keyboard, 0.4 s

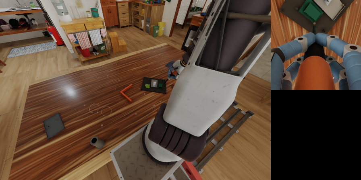R 276 455 527, -14 93 34, -49 -37 79, 0, tips 20 -7 145, 18 6 146, -18 5 146, -18 -9 146. Base. Head -34 50. Camera 1370, 0 77 64, 100 0 0

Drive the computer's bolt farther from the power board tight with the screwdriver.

> a9 r1 w1
